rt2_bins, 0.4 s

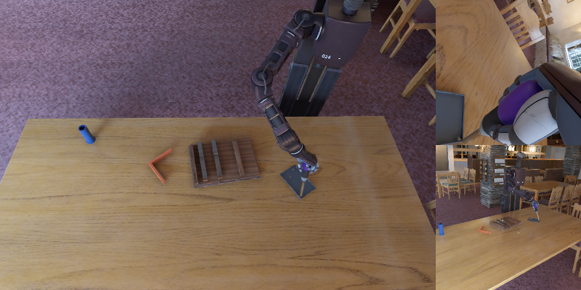R 580 -36 155, 32 13 -94, -14 99 9, 23, tips 12 20 104, 19 55 104, 5 56 104, -9 36 47, -18 35 42. Base. Camera 1162 -314 1180, -52 -9 -85, -21 98 2

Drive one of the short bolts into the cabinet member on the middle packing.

0 113 124 120 109 97 170 230 128 128 128 128 128 128 128 128 128 128 128 128 128 128 128 128 128 128
